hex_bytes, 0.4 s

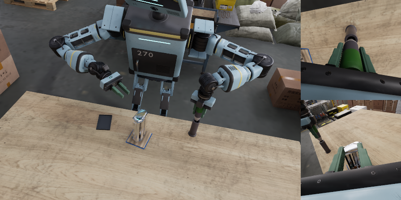R -71 745 851, 74 24 -63, -65 0 -76, 30. L 322 837 833, 0 100 0, 84 0 -54, 36. Base. Camera 1007, 5 67 74, 100 -8 0

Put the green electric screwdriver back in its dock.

800800800800800800BAB8027F78B2800800800C1E800800800
